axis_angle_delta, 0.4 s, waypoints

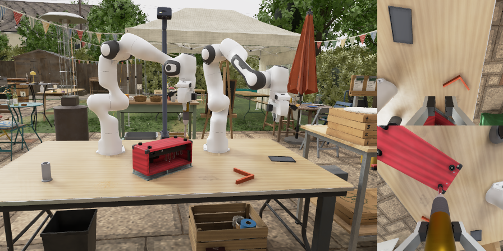R 370 98 1102, -1 -2 -100, -91 41 0, 34. L 452 580 1049, 0 0 -100, 100 -9 0, 14. Camera 1767 -81 1281, -97 14 -19, 13 99 2

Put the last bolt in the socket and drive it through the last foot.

right position: 0.0 -0.1 -0.5; rotation: 0.37 0.43 0.82 0.1; gripper: 2.4
left position: 0.0 0.0 0.0
